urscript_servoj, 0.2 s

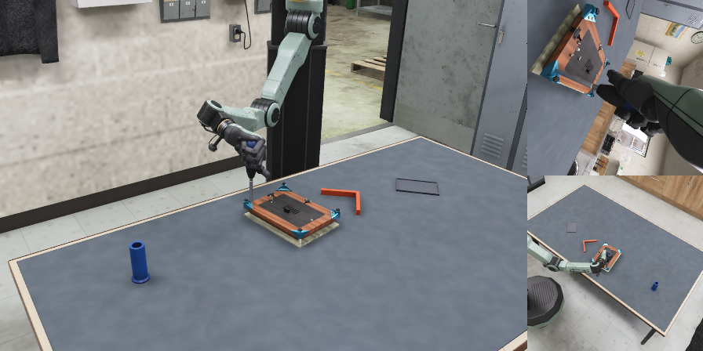R joints 35 39 73 66 -86 -144, 784 -226 182, 93 3 -38, -6 100 -8, 0, tips 81 114 94, 28 39 88, 7 36 72, -16 35 61. Torso joints 537. Base. Camera 2132 -265 836, -90 5 -44, 5 100 1
servoj([0.6077, 0.6881, 1.2686, 1.1521, -1.4938, -2.5156])
rq_move(255)
set_thumb([0.081, 0.114, 0.094])
set_index([0.028, 0.039, 0.088])
set_middle([0.007, 0.036, 0.072])
set_ring([-0.016, 0.035, 0.061])
set_torso([0.537])
set_base([0.000, 0.000, 0.0000])

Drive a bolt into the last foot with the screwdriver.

servoj([0.6080, 0.6838, 1.2607, 1.1549, -1.4876, -2.5239])
set_thumb([0.079, 0.115, 0.096])
set_index([0.028, 0.041, 0.080])
set_middle([0.007, 0.041, 0.069])
set_ring([-0.016, 0.039, 0.058])
